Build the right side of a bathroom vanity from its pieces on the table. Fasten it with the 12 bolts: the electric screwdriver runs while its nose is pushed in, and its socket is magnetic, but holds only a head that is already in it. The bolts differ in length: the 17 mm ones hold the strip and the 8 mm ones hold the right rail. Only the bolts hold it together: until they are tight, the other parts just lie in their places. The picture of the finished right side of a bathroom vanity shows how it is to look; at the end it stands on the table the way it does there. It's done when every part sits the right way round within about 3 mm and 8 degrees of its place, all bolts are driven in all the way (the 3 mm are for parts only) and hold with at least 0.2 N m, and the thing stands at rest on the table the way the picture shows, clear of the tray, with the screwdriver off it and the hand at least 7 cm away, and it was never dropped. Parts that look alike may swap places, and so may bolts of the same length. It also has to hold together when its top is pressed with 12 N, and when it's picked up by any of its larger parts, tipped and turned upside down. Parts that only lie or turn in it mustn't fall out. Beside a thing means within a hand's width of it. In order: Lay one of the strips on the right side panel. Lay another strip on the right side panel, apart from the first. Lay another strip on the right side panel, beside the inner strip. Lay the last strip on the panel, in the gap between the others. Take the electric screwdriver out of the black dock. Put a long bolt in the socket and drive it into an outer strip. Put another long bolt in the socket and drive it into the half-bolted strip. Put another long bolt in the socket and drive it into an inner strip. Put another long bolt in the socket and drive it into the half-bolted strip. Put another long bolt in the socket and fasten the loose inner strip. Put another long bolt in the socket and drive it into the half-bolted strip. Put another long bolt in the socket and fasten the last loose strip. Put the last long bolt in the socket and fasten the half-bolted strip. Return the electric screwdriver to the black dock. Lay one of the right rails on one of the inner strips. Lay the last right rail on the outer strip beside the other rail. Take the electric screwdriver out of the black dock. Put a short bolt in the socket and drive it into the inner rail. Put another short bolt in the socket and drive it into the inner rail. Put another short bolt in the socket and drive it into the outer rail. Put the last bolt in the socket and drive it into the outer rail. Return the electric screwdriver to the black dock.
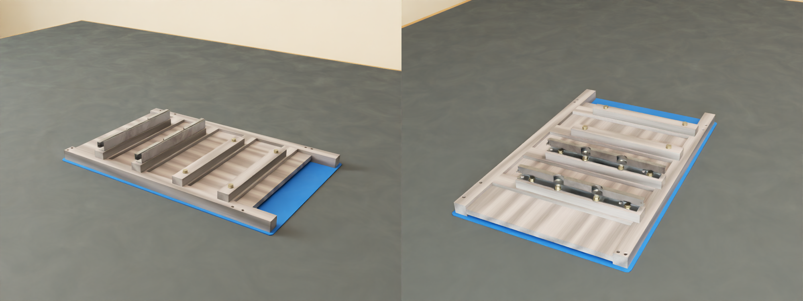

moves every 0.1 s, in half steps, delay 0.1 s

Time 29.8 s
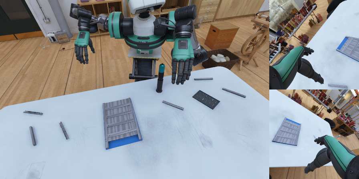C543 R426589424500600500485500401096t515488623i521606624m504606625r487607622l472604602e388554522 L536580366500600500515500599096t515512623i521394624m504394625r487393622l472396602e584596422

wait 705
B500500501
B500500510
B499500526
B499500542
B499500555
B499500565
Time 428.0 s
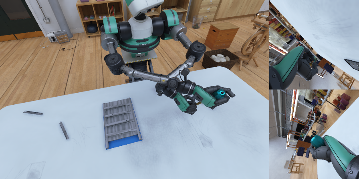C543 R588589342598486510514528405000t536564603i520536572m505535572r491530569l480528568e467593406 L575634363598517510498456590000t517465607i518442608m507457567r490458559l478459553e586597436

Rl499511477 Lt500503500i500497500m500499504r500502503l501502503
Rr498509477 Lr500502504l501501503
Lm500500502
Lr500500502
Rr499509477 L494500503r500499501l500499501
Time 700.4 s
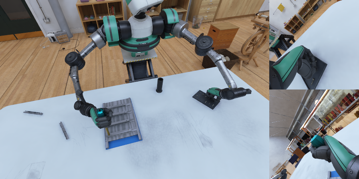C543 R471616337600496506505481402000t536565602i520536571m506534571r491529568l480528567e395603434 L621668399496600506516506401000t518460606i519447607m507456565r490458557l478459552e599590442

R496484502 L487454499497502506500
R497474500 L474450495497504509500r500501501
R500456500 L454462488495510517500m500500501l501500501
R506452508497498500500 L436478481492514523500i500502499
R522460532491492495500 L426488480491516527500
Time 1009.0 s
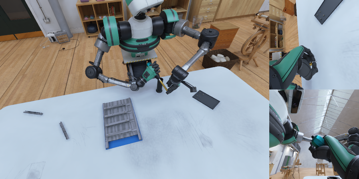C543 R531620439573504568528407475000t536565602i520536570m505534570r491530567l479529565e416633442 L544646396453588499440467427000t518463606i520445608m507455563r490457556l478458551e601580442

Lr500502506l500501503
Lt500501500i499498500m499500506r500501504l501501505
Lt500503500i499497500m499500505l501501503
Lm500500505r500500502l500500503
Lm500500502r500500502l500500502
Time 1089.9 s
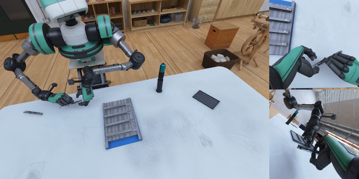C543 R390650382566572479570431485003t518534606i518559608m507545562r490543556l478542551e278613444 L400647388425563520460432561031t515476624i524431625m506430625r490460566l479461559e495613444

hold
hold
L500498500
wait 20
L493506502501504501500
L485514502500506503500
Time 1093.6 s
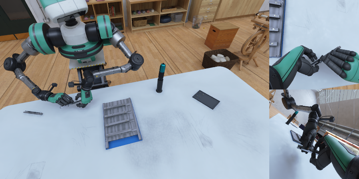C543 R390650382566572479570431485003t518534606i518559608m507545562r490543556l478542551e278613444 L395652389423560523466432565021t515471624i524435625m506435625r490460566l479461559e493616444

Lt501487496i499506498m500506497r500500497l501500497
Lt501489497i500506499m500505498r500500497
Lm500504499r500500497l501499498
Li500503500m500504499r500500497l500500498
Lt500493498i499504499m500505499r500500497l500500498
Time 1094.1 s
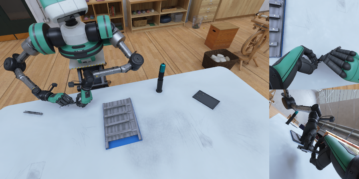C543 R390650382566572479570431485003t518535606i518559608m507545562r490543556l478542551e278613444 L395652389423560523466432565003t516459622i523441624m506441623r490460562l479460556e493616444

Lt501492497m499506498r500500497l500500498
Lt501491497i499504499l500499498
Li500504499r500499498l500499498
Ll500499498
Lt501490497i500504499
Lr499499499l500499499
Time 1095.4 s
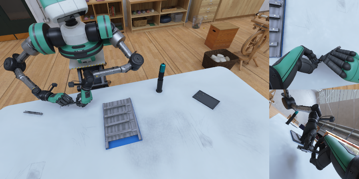C543 R390650382566572479570431485003t518535606i518559608m507545562r490543556l478542551e278613444 L395652389424560523466432565002t516459623i523443624m506442624r490457556l478458551e493616444

hold
Lm500507497
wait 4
Rt500503499i500497499
Rt500499500i500501500
Li500505499
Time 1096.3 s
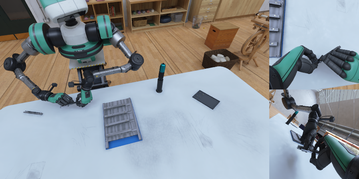C543 R390650382566572479570431485003t518535607i518559608m507545562r490543556l478542551e278613444 L395652389424560523466432565002t516460623i523443624m507443624r490457556l478458551e493616444

Rt500498500i500502500
Rt500497500i500503500
Rt500497501 Lt501488496i499507498m499507497
Rt500498500
Rt500500499m500499502r500499501l500499501
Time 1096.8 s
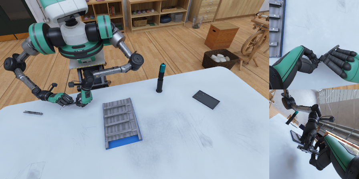C543 R390650382566572479570431485008t518531607i518562608m507545562r490543556l478542551e278613444 L395652389424560523466432565002t517459623i524442625m507443624r490457556l478458551e493616444

Rt500498499i499503499m500499506r500499502
Rt500498500r500498506l500498505 Lt500488495
Rm500500506r500499504l500499503
Ri500501500m500500506l501499505
R499496501r500498503l501499504
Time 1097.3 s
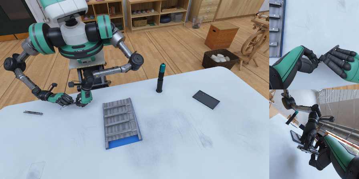C543 R390650382566572479570431485011t518529606i518565607m507544568r490541560l478540555e278613444 L395652389424560523466432565002t517459623i524442625m506443624r490457556l478458551e493616444

R494492503m500499504r500498503l501499504
R487484505r500499503l500500502
R482480508r500500502l500500501
R478476509
R474474511r500501502
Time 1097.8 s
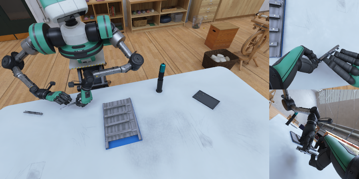C543 R387647383566572479570431485010t518529607i518565607m507543574r490539564l479539559e276610445 L395652389423560523466432565002t517459623i524442625m506443624r490457556l478458551e493616444

R474472511 L511498497498502496500
R473472508 L530494495497504489500e514480497
R476474505 L551488490494504480500
R479478505 L566484485489506474500
R485482505 L577484482489508468500i498508497
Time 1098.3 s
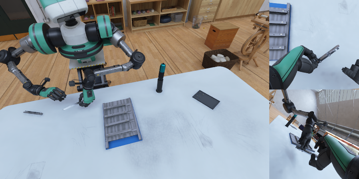C543 R381640385566572479570431485010t518529607i518565607m507543574r490540566l479539559e272602450 L401651388429566523462436567002t517459623i524442625m506443624r490457556l478458551e495613444

R490488505 L584484480489508465500
R494492503 L584484480487508466500
L584484480487508466500
L583486479486510468500e524464512
L583486479486514471500
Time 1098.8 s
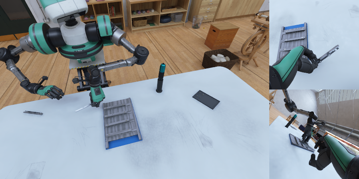C543 R379637386566572479570431485010t518529607i518565607m507543574r490540566l479539559e270599452 L424648382453586519451457576001t517459623i523442625m506443624r490457556l478458551e502605445

L586488481483518474500
L589492484482520478500
L588492481481522479500
L587492480481524479500
L588494481482526481500
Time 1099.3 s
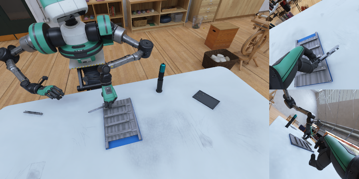C543 R379637386566572479570431485010t518529607i518565607m507543574r490540566l479539559e270599452 L449646376478597509459482589001t517459623i523442625m506443624r490457556l478458551e510597454

L589494484482526481500
L576506486482522484500
L558524488487516488500
L534540493493508493500t500488495e506498517
L514542499
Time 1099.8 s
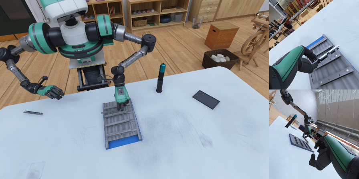C543 R379637386566572479570431485010t518529607i518565607m507543574r490540566l479539559e270599452 L469649372493600499476499597001t517459623i523442625m506443624r490457556l478458551e516593466

L501530501499500499500
hold
hold
hold
L500500500
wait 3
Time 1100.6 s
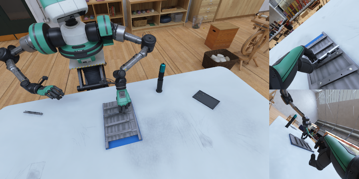C543 R379637386566572479570431485010t518529607i518565607m507543574r490540566l479539559e270599452 L470654372493600498476500597001t516459623i523442625m506443624r490457556l478458551e516594467

Lm500506498
hold
hold
Lt499488495
hold
hold
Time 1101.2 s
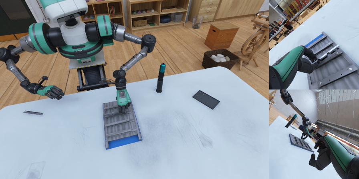C543 R379637386566572479570431485010t518529607i518565607m507543574r490540566l479539559e270599452 L470654372493600498476500597001t516459623i523442625m507443625r490457556l478458551e516594467

Lm499506497
Li499507498
hold
Lt500488495
Li499507497
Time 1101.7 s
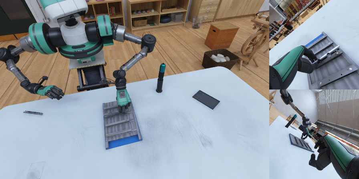C543 R379637386566572479570431485010t518529607i518565607m507543574r490540566l479539559e270599452 L470654372493600498476500597001t516459623i523443625m506443625r490457556l478458551e516594466

hold
hold
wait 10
Lt501488496
hold
hold
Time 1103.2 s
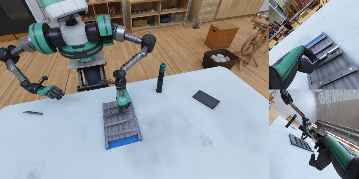C543 R379637386566572479570431485010t518529607i518565607m507543574r490540566l479539559e270599452 L470654372493600498476500597001t516460623i523443625m506443625r490457556l478458551e516594467

hold
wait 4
Lt500488495
hold
hold
hold
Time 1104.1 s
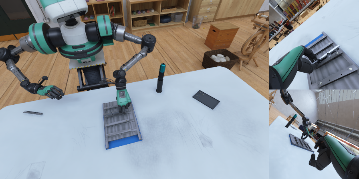C543 R379637386566572479570431485010t518529607i518565607m507543574r490540566l479539559e270599452 L470654372493600498476500597002t516460623i523443625m506443625r490457556l478458551e516594466

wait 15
Lm500507497
hold
hold
Lm499506497
hold
hold
hold
hold
hold
hold
hold
hold
L501502501497502497500
L500508503490506493500
L499516504484510491500
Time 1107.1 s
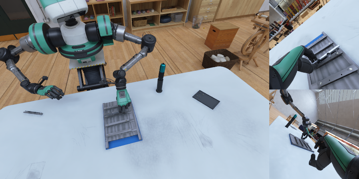C543 R379637386566572479570431485010t518529607i518565607m507543574r490540566l479539559e270599452 L470654372494600498476500597001t516460623i523443625m506444624r490457556l478458551e516594467

L497516503487508491500
L500512500493506496500
hold
L500502500499500499500
hold
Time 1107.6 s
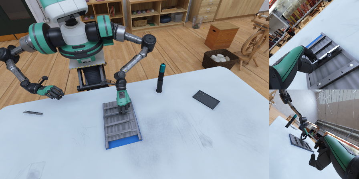C543 R379637386566572479570431485010t518529607i518565607m507543574r490540566l479539559e270599452 L470657372499599489483510598001t516460623i523443625m506444624r490457556l478458551e516595469

L499500501500500500500
L500498500
hold
L500500500
L500502500
L500502500
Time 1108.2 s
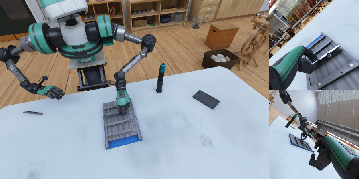C543 R379637386566572479570431485010t518529607i518565607m507543574r490540566l479539559e270599452 L470657372500599489483511598001t516460623i523443625m506444624r490457556l478458551e516596469

L500502500
L500502500500498500500
L500502497500496500500
L500502497
L501502499500498500500i499506498
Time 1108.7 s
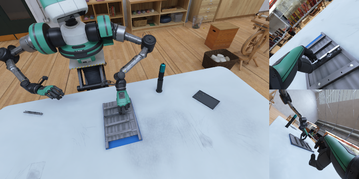C543 R379637386566572479570431485010t518529607i518565607m507543574r490540566l479539559e270599452 L470658372500599489482511598001t516460623i523443625m506444624r490457556l478458551e516596469

L501502501500502500500t501487495
L500502503500504500500t501488495
L499504504500506500500
L499502504500506500500m500507497
L497502503
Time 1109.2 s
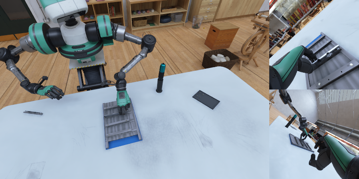C543 R379637386566572479570431485010t518529607i518565607m507543574r490540566l479539559e270599452 L470658372499599489483511598001t516459623i523442625m506443624r490457556l478458551e516596469

L497502500500498500500t500493498i499506498
L499502499500496500500m499506497
L500502497500496500500
L500502500t500491497
L501502501500500500500
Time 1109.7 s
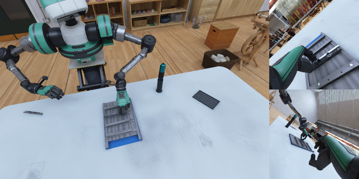C543 R379637386566572479570431485010t518529607i518565607m507543574r490540566l479539559e270599452 L470658371500599489482511598000t516457622i522445624m506446623r490457556l478458551e516596469

Lt501491496i500505498
Lm500506498
hold
hold
Le481564523
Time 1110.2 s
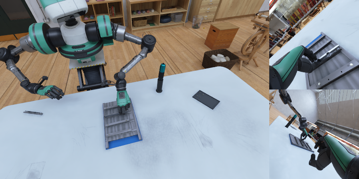C543 R379637386566572479570431485010t518529607i518565607m507543574r490540566l479539559e270599452 L470659372500599489482511598000t516456622i523445624m506446624r490457556l478458551e516596469

hold
hold
L500502500500500500500t501491497
L500502500
Lt500493498i499504499m500504498
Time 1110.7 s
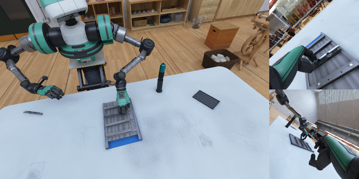C543 R379637386566572479570431485011t518529607i518565607m507543574r490540566l479539559e270599452 L470658372499599489483511598000t516456622i523445624m506446624r490457556l478458551e514604472

Lt500495498
Lt500496498i500503499m500503498
Lt500497499i500503499
Li500502499
Lt500498500m499502499
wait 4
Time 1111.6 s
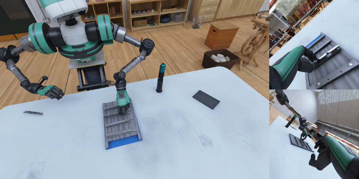C543 R379637386566572479570431485011t518529607i518565607m507543574r490540566l479539559e270599452 L470658372499599489483511598000t516456622i523445624m506445624r490457556l479458551e514604472

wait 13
Lm500501500
hold
hold
Lm500502499
hold
hold
hold
Lt500497499
hold
hold
hold
hold
hold
hold
hold
Lm500501500
hold
hold
Lm500502499
hold
hold
hold
hold
hold
hold
hold
hold
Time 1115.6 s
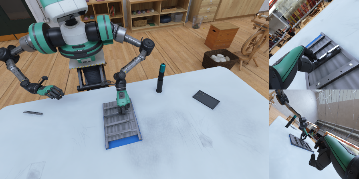C543 R379637386566572479570431485011t518529607i518565607m507543574r490540566l479539559e270599452 L470658372499599489483511598000t516456622i523444624m506445625r490457556l479458551e514604472

hold
Lt501497499
hold
hold
hold
hold
hold
hold
hold
hold
hold
Lm500501500
hold
hold
Li499503499m500502499
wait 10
Lt501496499
hold
hold
hold
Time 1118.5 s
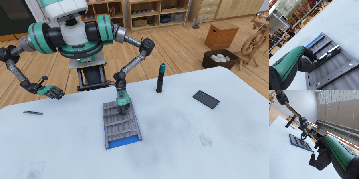C543 R379637386566572479570431485011t518529607i518565607m507543574r490540566l479539559e270599452 L470658372499599489483511598000t516456622i523444624m506445625r490457556l479458551e514604472

hold
hold
hold
hold
hold
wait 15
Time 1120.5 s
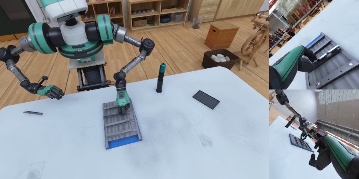C543 R379637386566572479570431485011t518529607i518565607m507543574r490540566l479539559e270599452 L470658372499599489483511598000t516456622i523444624m506445625r490457556l479458551e514604472

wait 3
Li500503500
hold
Lt500496498
Lt499498499m500504498
hold
hold
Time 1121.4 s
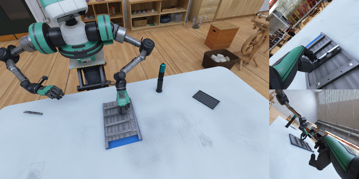C543 R379637386566572479570431485011t518529607i518565607m507543574r490540566l479539559e270599452 L470658372499599489483511598000t517456622i523444625m506445625r490457556l478458551e514604472

Lt499496499
hold
L499504499t499498500i500502499m500502499r500501501l501500501
Lt500501501i500500499m500501500r500501502l501501502
L500498497500500500500t500503501i500499500m500499500l500501501
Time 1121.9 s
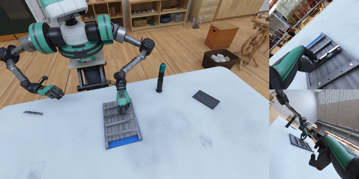C543 R379637386566572479570431485011t518529607i518565608m507543574r490540566l479539559e270599452 L470658372499599488483511598000t516458623i523444625m507445625r490457556l478458552e514604472

L501498499r500501503l500501502
Ll500501502
hold
Lr500500501
Lt499500500i500501500r500500502l500500501
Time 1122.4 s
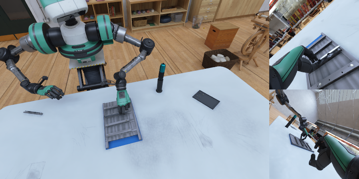C543 R379637386566572479570431485011t518529607i518565607m507543574r490540566l479539559e270599452 L470657372499599488483511598002t516460624i524442626m507443625r490459560l478460554e514604472

Lt500501500l500500502
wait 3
Lr500501501
hold
Lr500501502l501500501
Lr500500501
hold
hold
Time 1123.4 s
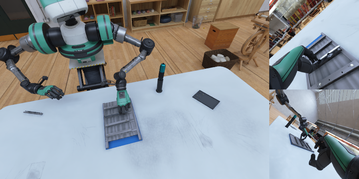C543 R379637386566572479570431485011t518529607i518565607m507543574r490540566l479539559e270599452 L470658371499599489483511598004t515462624i524443626m507444625r490459564l479461558e514604472

hold
hold
hold
hold
hold
hold
hold
hold
hold
hold
hold
hold
hold
hold
hold
hold
hold
hold
hold
Lt500501501m500500501r500500501l500501501
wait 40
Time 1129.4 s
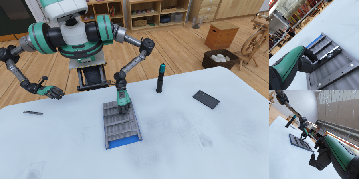C543 R379637386566572479570431485011t518529607i518565607m507543574r490540566l479539559e270599452 L470658371499599489483511598004t515462625i524443626m507444626r490459564l479461558e514604472

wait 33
Lt500502500i500498500m500498500
hold
L500498500t500503500i500498500m500497500
L500496500t500503500i500497500m500497500r500500501l500500501
Lt500503500
L500496500t500504500i500497500m500497500r500500501
L500496500r500500501
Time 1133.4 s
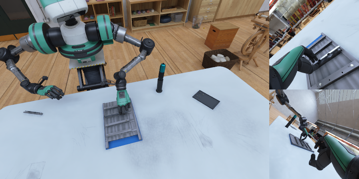C543 R379637386566572479570431485011t518529607i518565607m507543574r490540566l479539559e270599452 L470657371499599489483511598010t515466625i524440626m507440626r490459565l479461559e514604472

L500496500t500504500i500496500m500496500
L501496501i500498500
L501494499t500505500i500495500m500495500
L501490499t500502500i500498500m500498500
L500476500t500504500i500496500m500496500
